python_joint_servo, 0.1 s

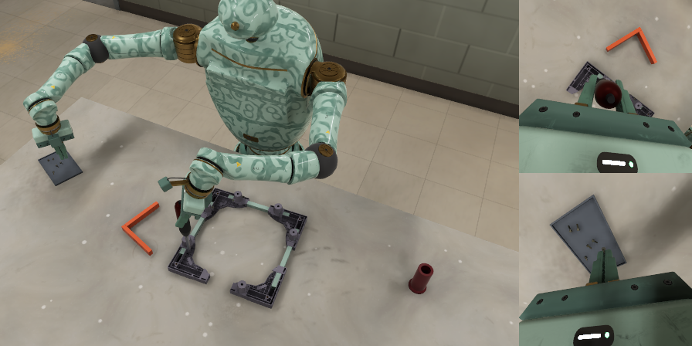R joints 98 69 -86 79 -125 104 107, 547 -500 54, 0 0 -100, -77 63 0, 2. L joints 102 22 -72 76 114 -95 21, 657 49 172, 22 -38 -90, -87 -50 0, 32. Torso joints 184. Base. Camera 1201 548 1134, -60 -30 -74, -44 90 0
right.servo_j([1.717, 1.197, -1.508, 1.374, -2.175, 1.813, 1.864])
right.gripper.move(0.002)
left.servo_j([1.785, 0.382, -1.265, 1.328, 1.993, -1.652, 0.368])
left.gripper.move(0.032)
torso.move(0.184)
base.move(0.000, 0.000, 0.000)

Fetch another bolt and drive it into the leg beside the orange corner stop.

right.servo_j([1.718, 1.196, -1.509, 1.373, -2.175, 1.814, 1.863])
right.gripper.move(0.000)
left.servo_j([1.785, 0.376, -1.270, 1.318, 1.994, -1.657, 0.367])
left.gripper.move(0.022)
